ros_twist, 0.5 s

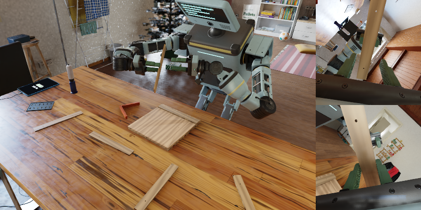R 545 -107 337, -42 91 -2, 46 24 85, 35. L 492 -47 354, 42 -91 0, 45 21 87, 55. Base. Camera 1456 574 818, -68 -51 -53, -60 80 1

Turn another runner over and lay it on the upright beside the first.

right_twist: {linear: {x: 0.001, y: 0.010, z: 0.006}, angular: {x: 0.03, y: -0.01, z: 0.00}}
right_gripper: {position: 0.000}
left_twist: {linear: {x: 0.000, y: 0.000, z: 0.000}, angular: {x: 0.00, y: 0.00, z: 0.00}}
left_gripper: {position: 0.055}
cmd_vel: {linear: {x: 0.000, y: 0.000}, angular: {z: 0.000}}
